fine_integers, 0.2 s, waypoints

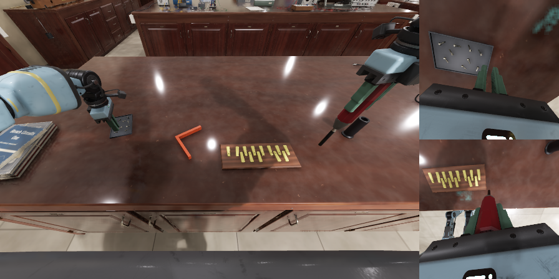R 500 -375 284, 0 0 -100, 20 -98 0, 33. L 650 409 61, -1 0 -100, -96 -29 0, 12. Base. Head 0 50. Camera 206 0 502, 64 0 -77, 0 -100 0
50038,-37468,28433,-31245,-3157,37,3329,64969,40887,6088,25248,-18642,-65,1193,0,0,0,-24,8727

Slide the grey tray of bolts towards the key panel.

50033,-37448,28597,-31247,-3158,21,0,64870,41088,4888,25247,-18641,-60,1193,0,0,0,-30,8726
